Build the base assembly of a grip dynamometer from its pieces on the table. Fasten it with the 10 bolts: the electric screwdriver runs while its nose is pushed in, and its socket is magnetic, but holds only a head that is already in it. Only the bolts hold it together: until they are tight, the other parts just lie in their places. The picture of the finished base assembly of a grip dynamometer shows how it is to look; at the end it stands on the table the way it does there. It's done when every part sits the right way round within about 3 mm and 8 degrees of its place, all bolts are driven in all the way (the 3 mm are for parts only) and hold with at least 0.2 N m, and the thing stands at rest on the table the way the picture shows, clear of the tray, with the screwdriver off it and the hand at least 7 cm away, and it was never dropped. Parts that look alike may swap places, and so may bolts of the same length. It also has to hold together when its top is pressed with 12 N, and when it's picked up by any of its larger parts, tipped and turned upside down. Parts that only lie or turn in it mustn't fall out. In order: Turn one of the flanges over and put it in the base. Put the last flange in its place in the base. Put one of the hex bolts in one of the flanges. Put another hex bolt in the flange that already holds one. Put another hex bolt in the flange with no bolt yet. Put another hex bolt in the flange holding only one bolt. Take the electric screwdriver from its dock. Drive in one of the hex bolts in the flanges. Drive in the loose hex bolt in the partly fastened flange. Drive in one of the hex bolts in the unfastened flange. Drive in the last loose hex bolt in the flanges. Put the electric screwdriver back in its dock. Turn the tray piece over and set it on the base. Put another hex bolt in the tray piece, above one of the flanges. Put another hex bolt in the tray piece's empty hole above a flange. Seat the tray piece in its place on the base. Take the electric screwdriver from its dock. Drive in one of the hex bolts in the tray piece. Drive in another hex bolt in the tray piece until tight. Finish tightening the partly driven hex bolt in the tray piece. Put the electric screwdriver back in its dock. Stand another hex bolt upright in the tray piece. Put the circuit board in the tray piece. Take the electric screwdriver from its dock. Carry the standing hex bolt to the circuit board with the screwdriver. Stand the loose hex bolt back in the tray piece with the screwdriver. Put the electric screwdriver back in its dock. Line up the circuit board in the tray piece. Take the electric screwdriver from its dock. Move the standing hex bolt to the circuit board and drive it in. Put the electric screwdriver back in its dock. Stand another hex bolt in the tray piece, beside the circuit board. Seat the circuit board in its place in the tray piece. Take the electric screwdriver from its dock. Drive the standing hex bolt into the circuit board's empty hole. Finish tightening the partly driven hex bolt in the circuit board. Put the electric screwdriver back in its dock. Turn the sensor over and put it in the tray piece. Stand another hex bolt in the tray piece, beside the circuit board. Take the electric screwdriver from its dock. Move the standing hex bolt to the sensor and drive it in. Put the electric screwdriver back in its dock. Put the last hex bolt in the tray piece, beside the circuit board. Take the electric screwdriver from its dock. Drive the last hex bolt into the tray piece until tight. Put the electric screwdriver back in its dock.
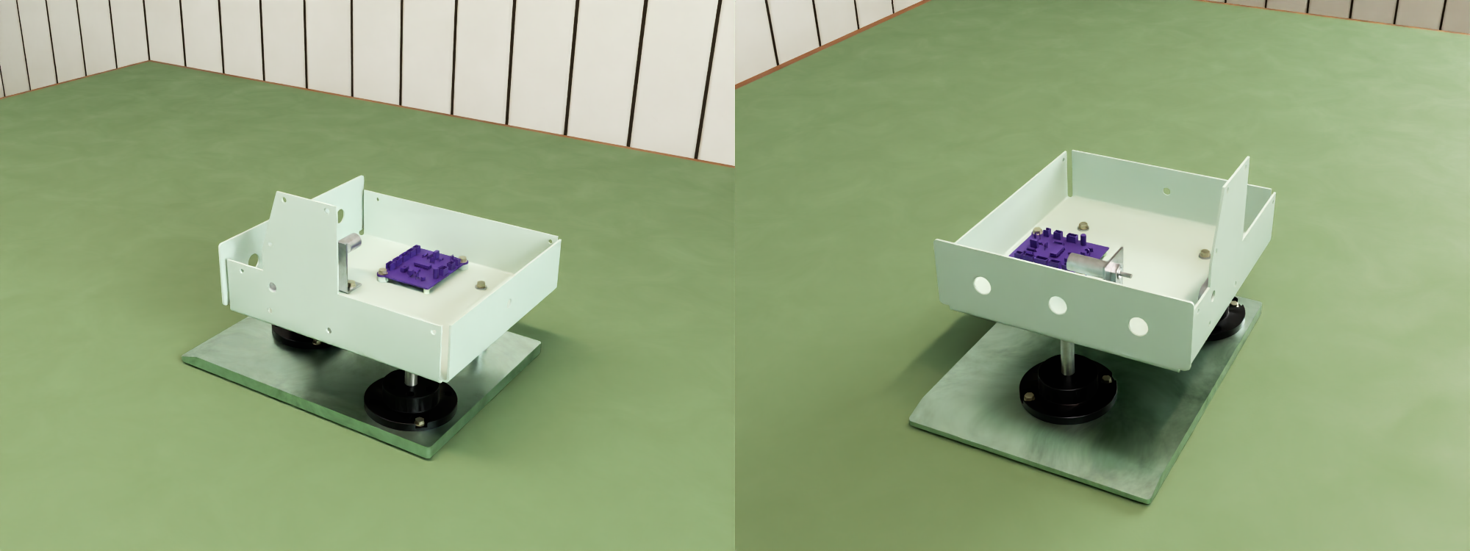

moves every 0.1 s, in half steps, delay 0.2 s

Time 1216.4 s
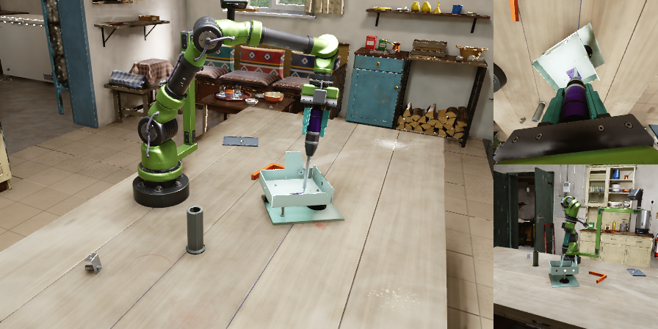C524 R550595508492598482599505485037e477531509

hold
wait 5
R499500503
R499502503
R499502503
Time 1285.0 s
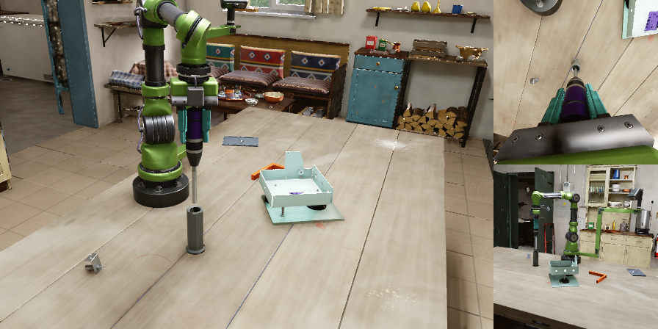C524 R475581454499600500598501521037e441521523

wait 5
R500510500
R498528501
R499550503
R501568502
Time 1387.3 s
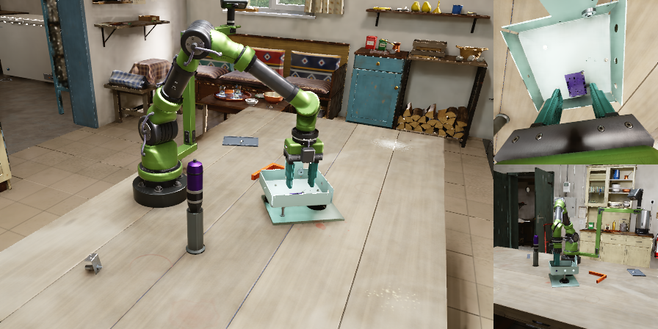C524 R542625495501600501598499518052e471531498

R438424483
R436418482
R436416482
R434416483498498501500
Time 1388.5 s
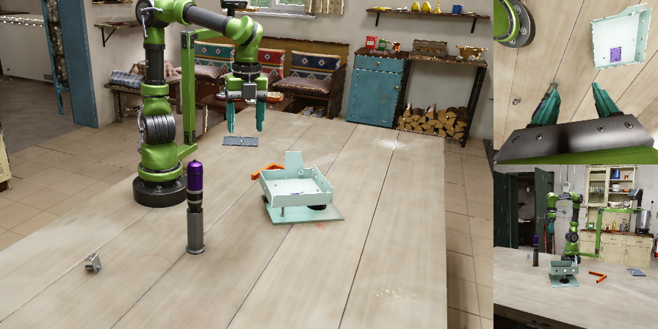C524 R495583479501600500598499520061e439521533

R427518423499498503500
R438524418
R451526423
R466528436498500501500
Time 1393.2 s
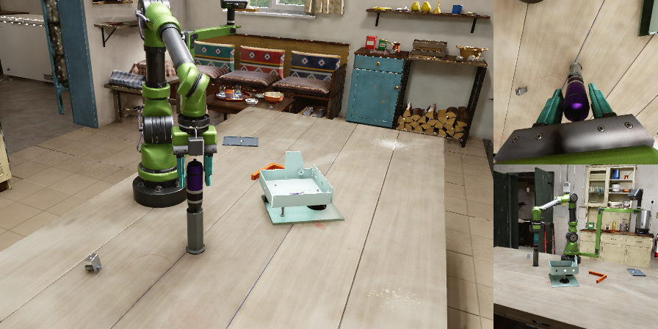C524 R475611454499600499598501521048e443521517

hold
hold
R500500500500500500460
R500500500500500500460
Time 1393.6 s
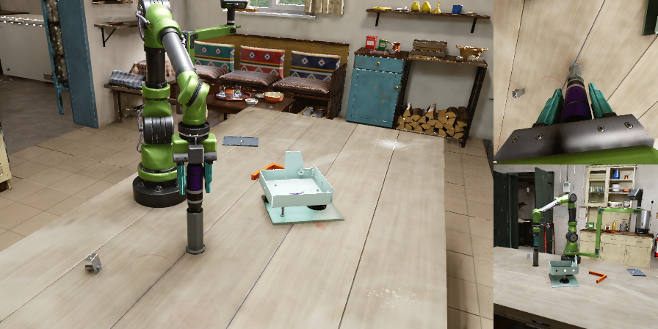C524 R475612454500600499598501521048e443521517

R500500500500500500460
R500500500500500500460
hold
hold
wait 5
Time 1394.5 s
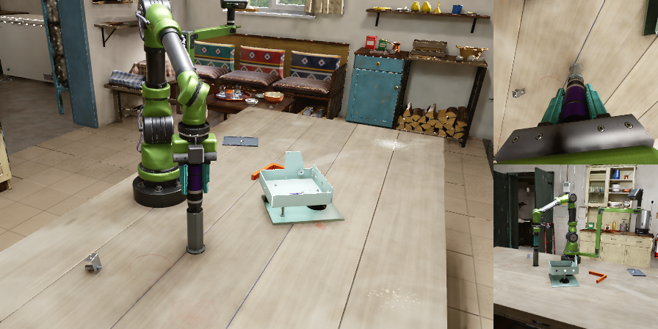C524 R475612454499600499598501521037e443521517

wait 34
R500496500
R501478502
R501456502
R499434498
R499424498
R499420498
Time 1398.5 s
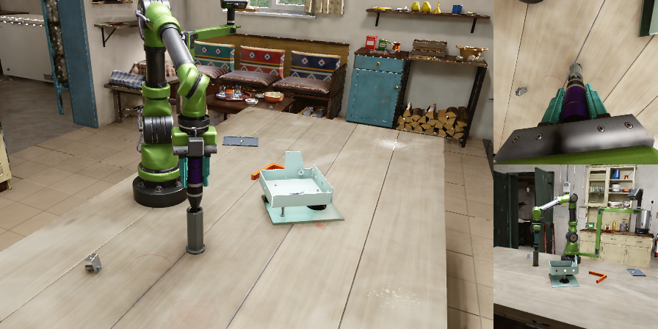C524 R475604454500600499598501521037e442521520

R501420502
R505418502500504500500
R513422501500512500500
R533448505503532501500
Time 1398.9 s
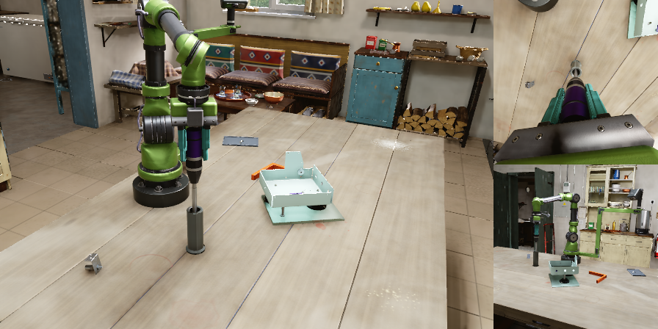C524 R475587454499600499598501520037e441521524

R553476512504552500500
R563496519503562503500
R563504521503564503500
R562508523503564503500
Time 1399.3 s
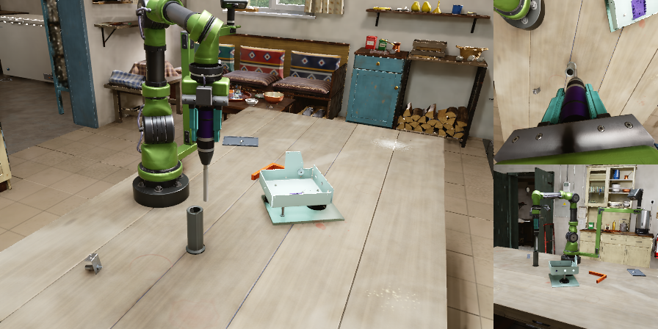C524 R484581456499600502599502487037e443521521

R563508525505564502500
R564506527503564503500
R562506528504564505500
R561508530504564505500
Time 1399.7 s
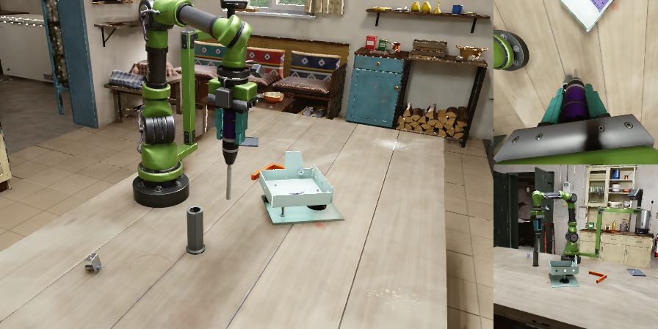C524 R498582462498600505583505444037e446521515

R561508530502564506500
R560506533502564506500
R559506535503564507500
R559504535503564507500
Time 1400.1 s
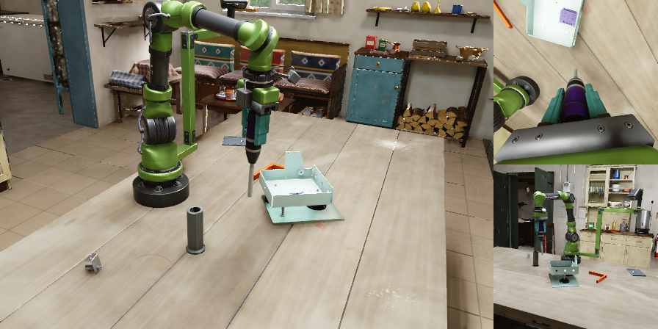C524 R511584468497600509548509413037e450522510

R561504535503564507500e526510474
R559506540503564507500
R556508543503562507500
R551508543503556507500
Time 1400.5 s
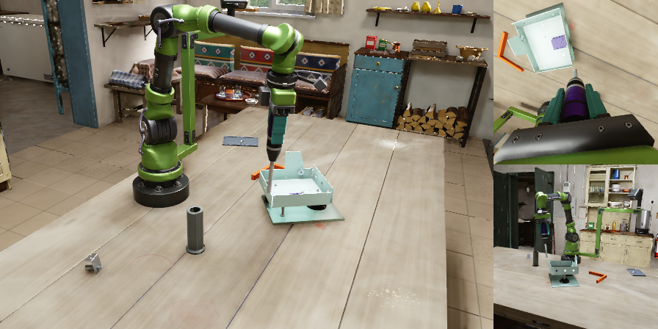C524 R525586478497599513498513401037e457524505

R544512536503548507500
R526520524502530506500
R508526514501512502500
R499518507500504500500
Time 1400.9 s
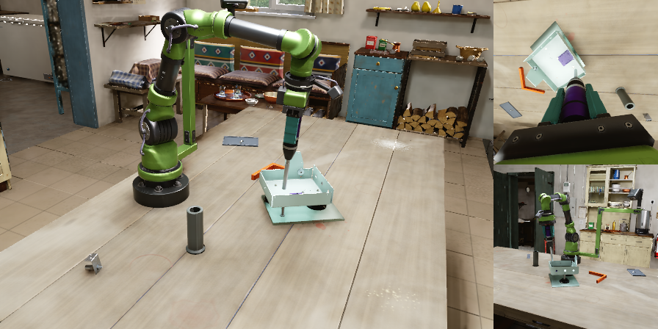C524 R532589484497599515470513406037e462526503

hold
hold
hold
hold
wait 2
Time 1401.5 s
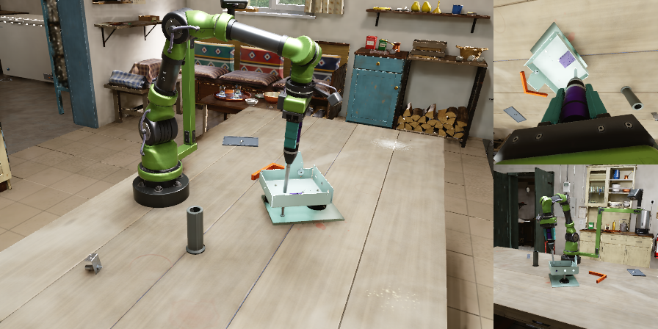C524 R532592485497599515468513406037e462526504

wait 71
R500500500
R501506502
R501516502
R501518502
R501516502
R501510502
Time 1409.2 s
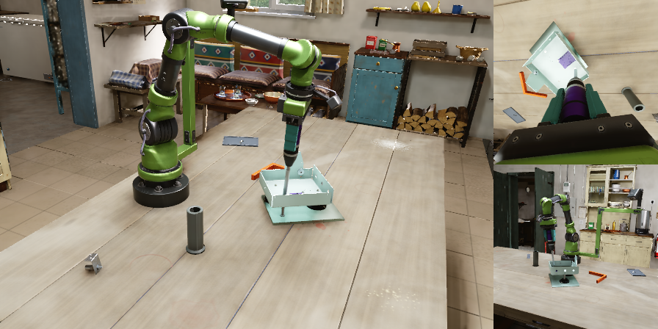C524 R532595485497599515468513406037e462526504

R501508502
R501504502
R500502500
R500500500
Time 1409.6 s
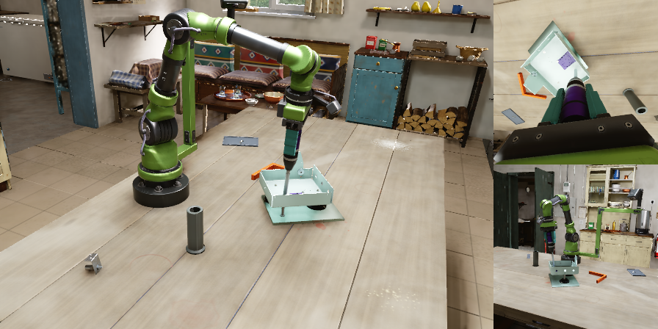C524 R533597486497599515468514406037e463526503

R499500503
hold
R499500503
R499500503
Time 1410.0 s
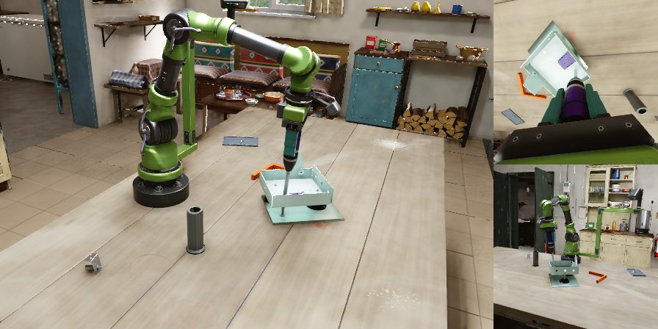C524 R532597486497599515468513406037e463526504

R500500504
R499500507
R500500511497500499500
R499498513495500498500
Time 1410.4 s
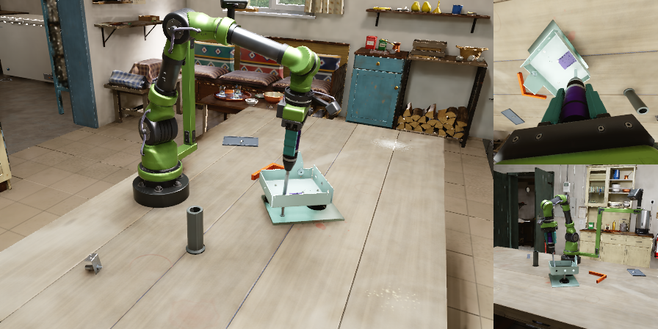C524 R532597487497599515468513406037e462526504

R498498516492500497500
R498498516490500498500
R498498516490500498500
R498498516489500496500
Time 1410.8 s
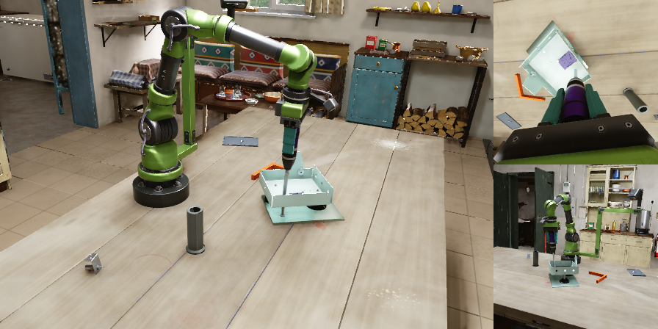C524 R532597490498600506469505405037e460525508

R498498516489500496500
R500498511
R502498504499500498500
hold
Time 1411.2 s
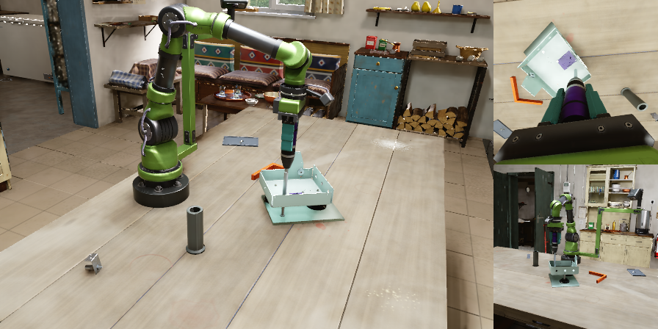C524 R531597492499600500469500405037e458524511

hold
R500498500
hold
hold
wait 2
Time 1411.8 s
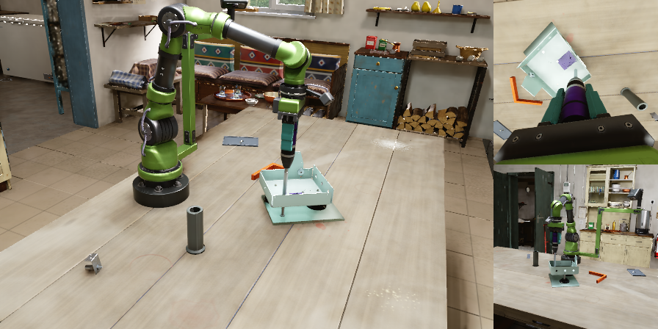C524 R531597492500600500469500405037e458524511

hold
R501498502500494500500
R501500502500468500500
R500500500502438499500
R499500498502424499500
R500500500502422499500
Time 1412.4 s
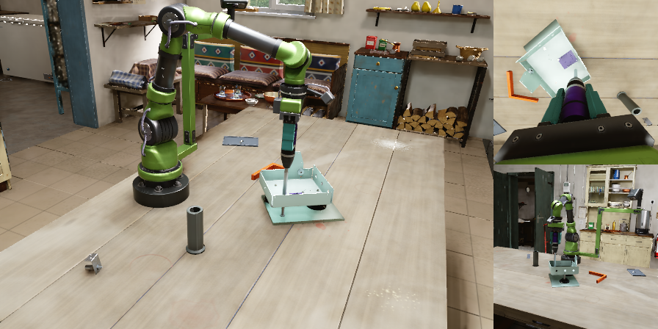C524 R531597492499600500491500400037e458524511

R500500500500420500500
R500498500500420500500
R499500498500422500500
R499500498500422500500e496500491
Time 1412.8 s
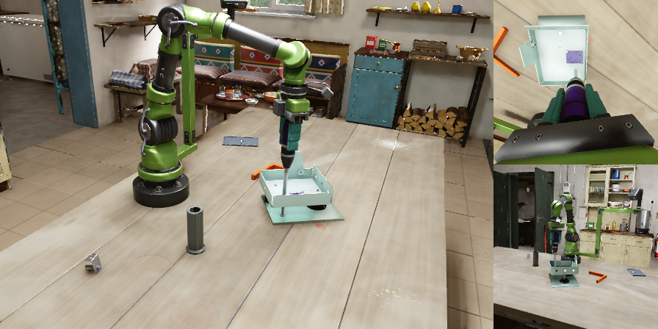C524 R531597492499600499554500416037e458524510

R500500500500420500500
R500500500500420500500
R500500500500422500500
R500500500500426500500
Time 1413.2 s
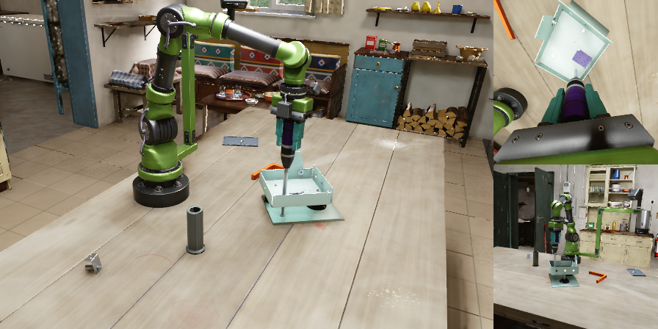C524 R531597492500600499591500459037e457524509

R500500500500452500500
hold
hold
hold
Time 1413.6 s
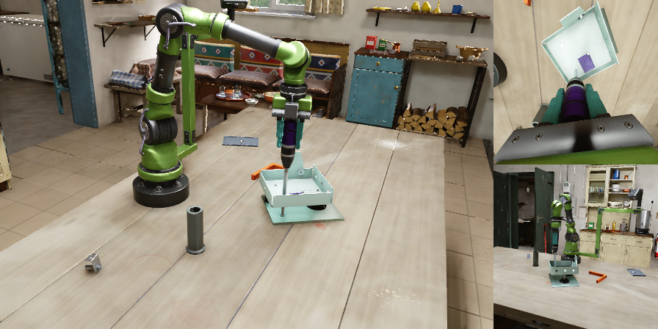C524 R532597492500600499599500486037e457524509

hold
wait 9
R500492500
R500474500
R511458504494500502500
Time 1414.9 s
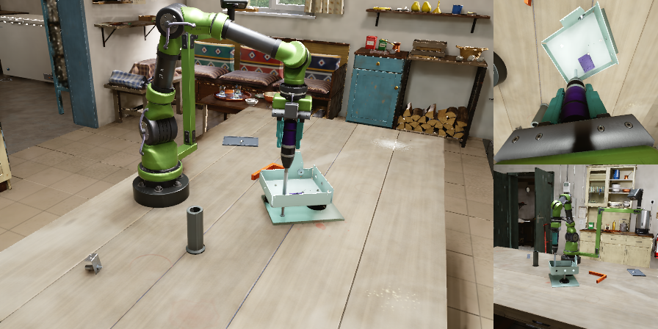C524 R531597492500600499599500486037e457524509

R536456513485500506500
R553470521478500510500
R554494518478500510500
R541514509482500508500
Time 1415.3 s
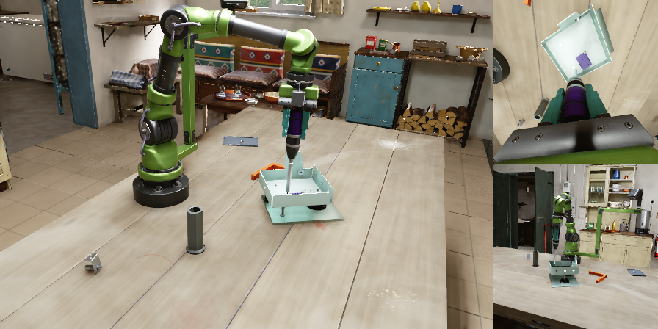C524 R538590495495599489599503486037e463526507

R519526498
R504524494
hold
hold
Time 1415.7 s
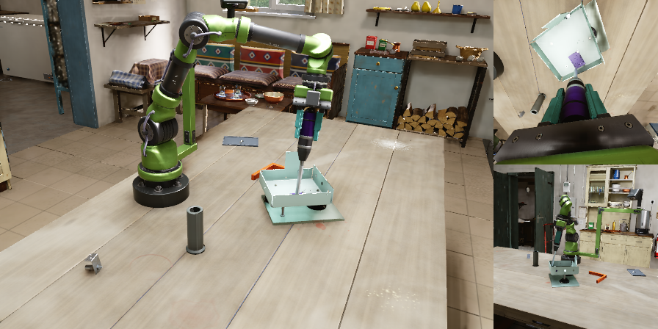C524 R543594495492598481599505485037e470529506

hold
R500498500
hold
hold
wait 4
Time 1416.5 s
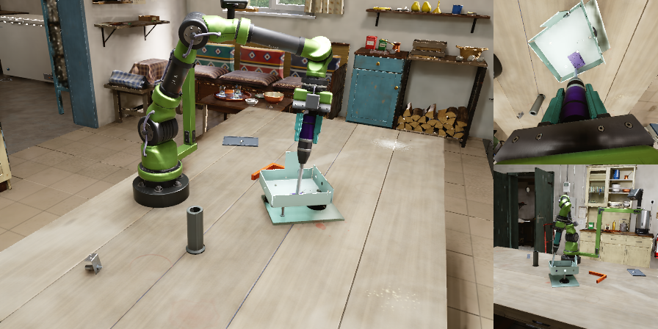C524 R543595495492598482599505485037e470529506

hold
hold
hold
hold
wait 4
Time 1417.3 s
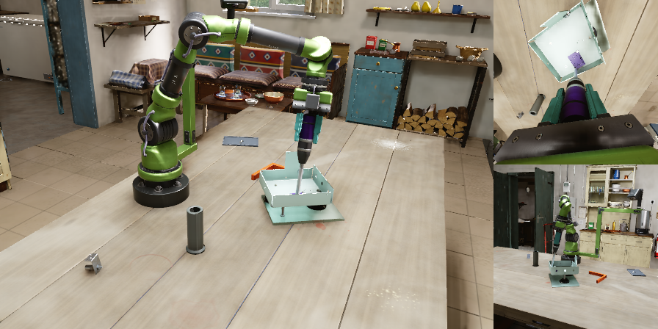C524 R543594495492598482599505485037e470529506

hold
hold
hold
hold
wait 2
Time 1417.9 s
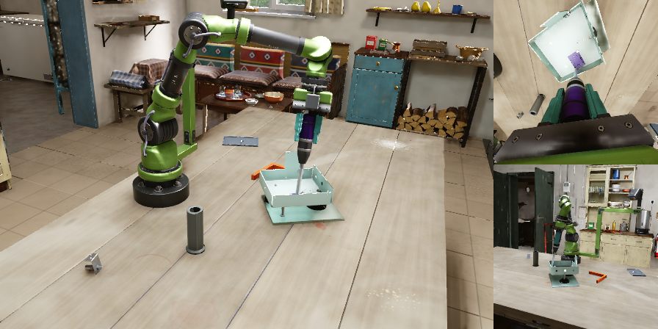C524 R543594495492598482599505485037e470529506

hold
hold
hold
hold
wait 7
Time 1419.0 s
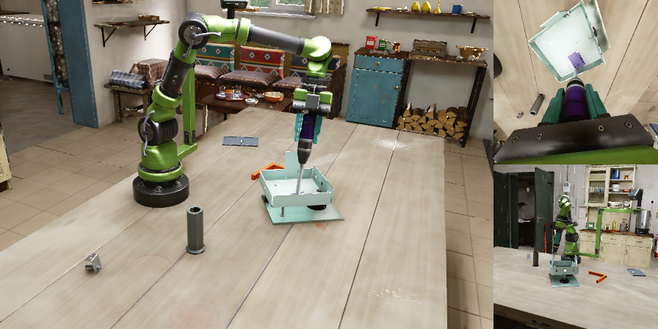C524 R543594495492598482599505485037e470529506

hold
hold
hold
hold
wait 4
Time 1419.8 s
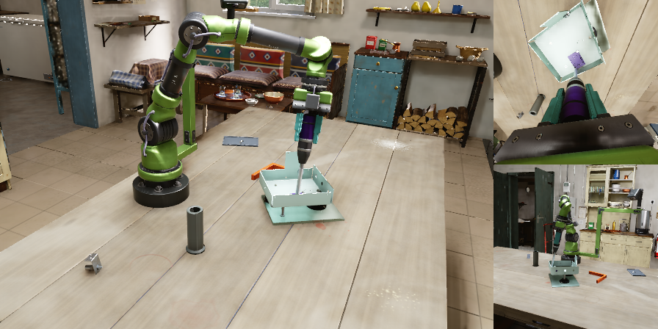C524 R543594495492598482599505485037e470529506

hold
hold
hold
hold
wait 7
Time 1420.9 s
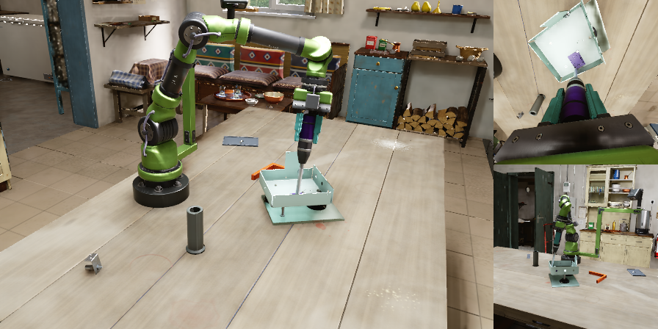C524 R543594495492598482599505485037e470529506

hold
hold
hold
hold
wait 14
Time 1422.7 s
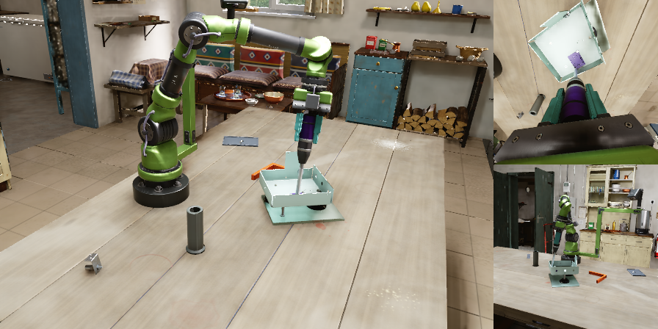C524 R543594495492598482599505485037e470529506

hold
hold
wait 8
R500502500
R501504497
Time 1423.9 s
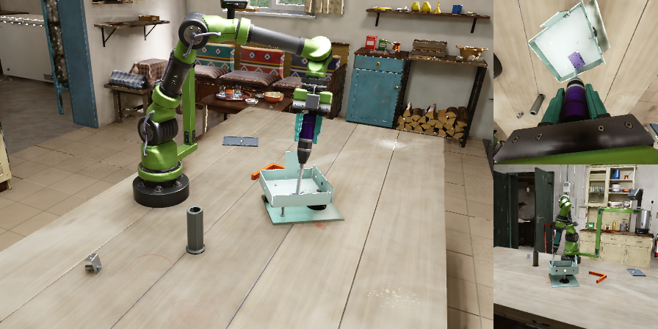C524 R543594495492598482599505485037e470529506

R501504497
R500502500
hold
R499500503
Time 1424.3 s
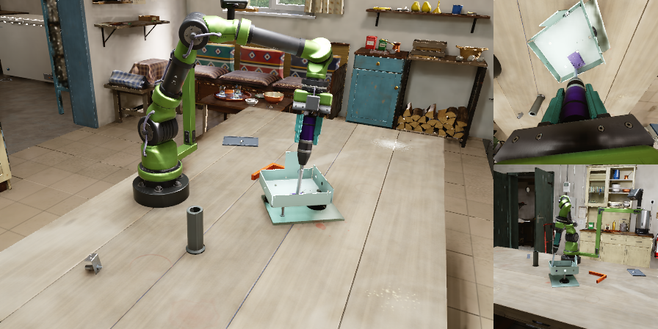C524 R543596495492598482599505485037e471529505

R500500500
R500500500
R501500502
hold
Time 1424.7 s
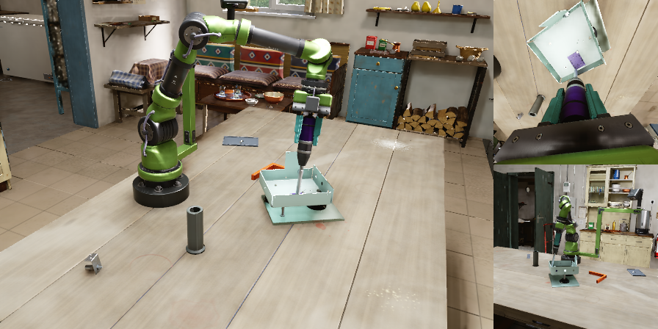C524 R543596495492598482599505485037e471529505

R501498502
R501498502
hold
R501498502
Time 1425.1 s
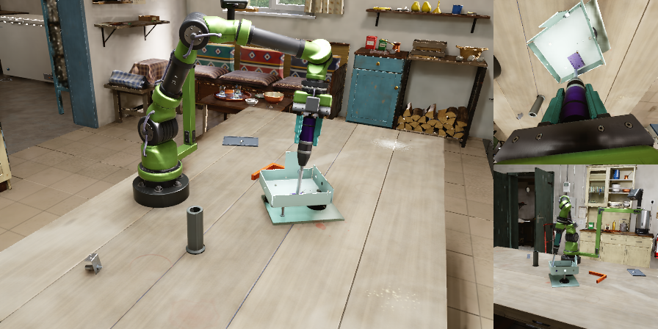C524 R543596495492598482599505485037e471529505

hold
R498496496502500499500e498502490
R495496489509500496500
R490494482513500494500
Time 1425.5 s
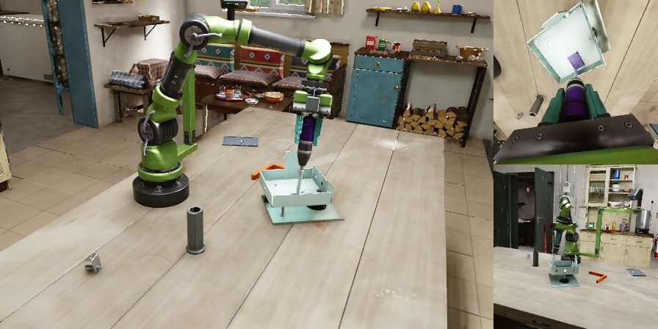C524 R543596495492598483599505485037e471529505

R489494479515500494500
R489494474516500491500
R487494475516500491500
R488496481513500494500
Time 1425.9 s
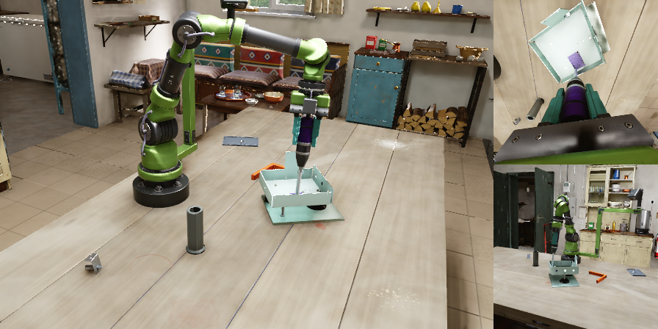C524 R541596490497600493599502486037e466528502

hold
R497498497
R498498501
R498500501
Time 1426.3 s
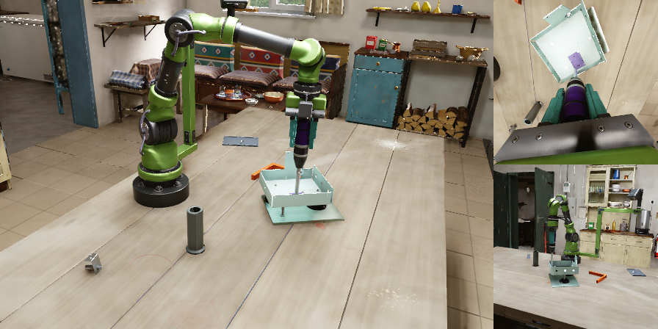C524 R539595488500600499599500486037e463527502

hold
R500500500
hold
hold
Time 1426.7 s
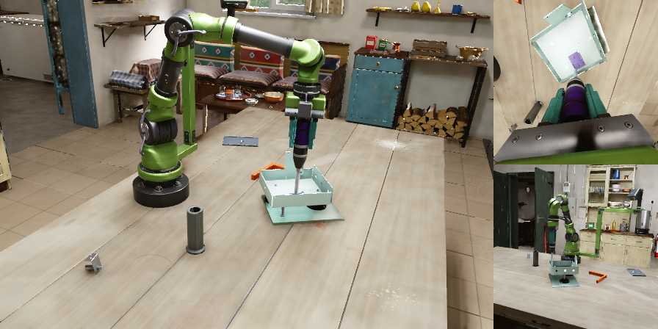C524 R539596488499600498599500486037e463527502

hold
hold
hold
hold
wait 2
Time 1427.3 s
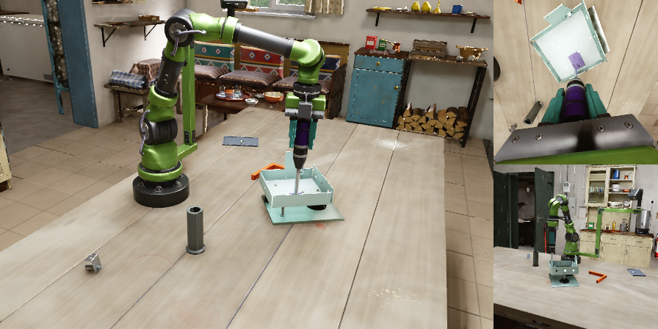C524 R539596488499600498599500486037e463527502

hold
hold
hold
hold
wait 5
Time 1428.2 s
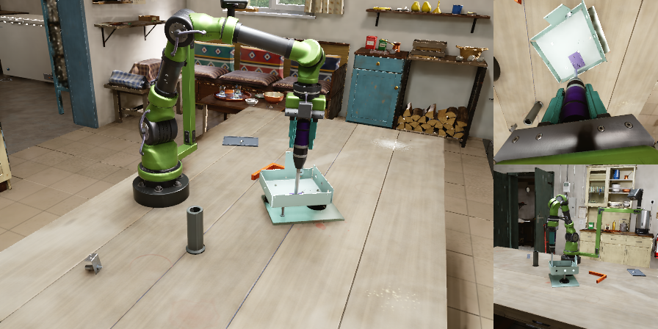C524 R539596488499600498599500486037e463527502

hold
hold
hold
hold
hold
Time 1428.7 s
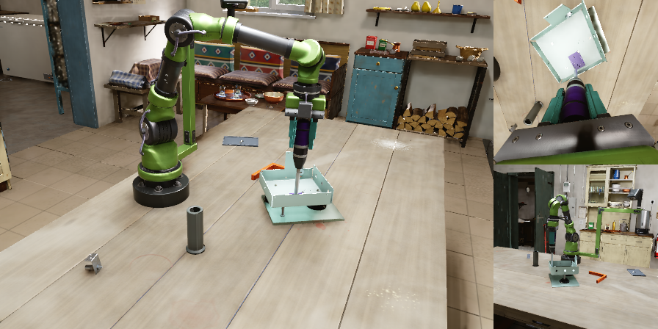C524 R539596488499600498599500486037e463527502

hold
hold
hold
hold
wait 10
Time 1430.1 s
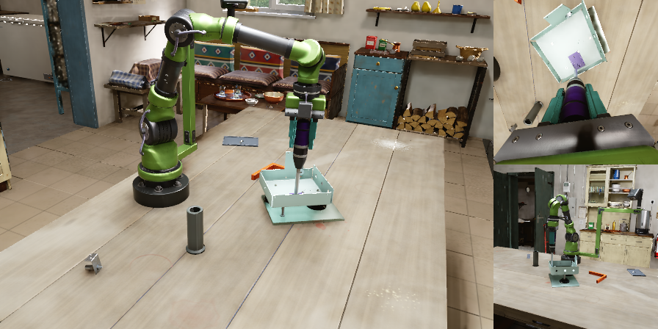C524 R539596488499600498599500486037e463527502

hold
hold
hold
hold
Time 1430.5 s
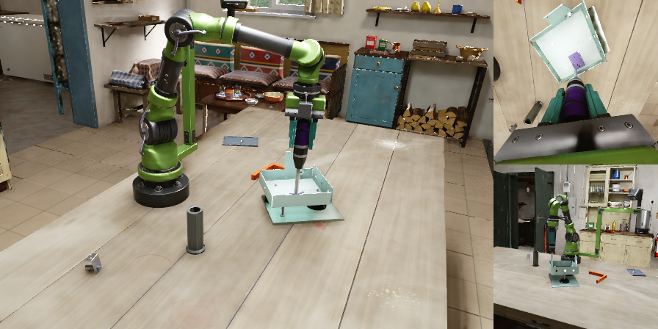C524 R539596488499600498599500486037e463527502

hold
hold
hold
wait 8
R502498499
